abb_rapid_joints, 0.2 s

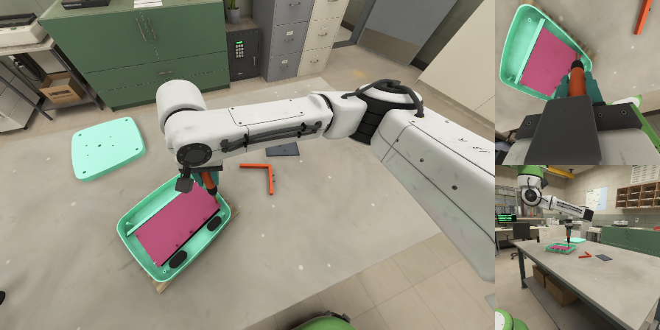R joints 28 75 -91 120 77 -96 105, 755 195 956, -1 1 -100, -24 -97 -1, 30. Torso joints 450. Base. Head -20 56. Camera 509 171 1359, 52 -19 -83, -34 -94 0
MoveAbsJ [28.4,75.0,-91.3,120.0,77.1,-95.9,105.2], vmax, fine, tool0;
g_MoveTo 30.1;
Set_torso [450.0];
Set_base [0.0,0.0,0.0];
Set_head [-19.9,56.1];

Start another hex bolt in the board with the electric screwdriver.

MoveAbsJ [28.3,75.1,-91.2,119.9,77.3,-96.0,105.2], vmax, fine, tool0;
g_MoveTo 0.0;
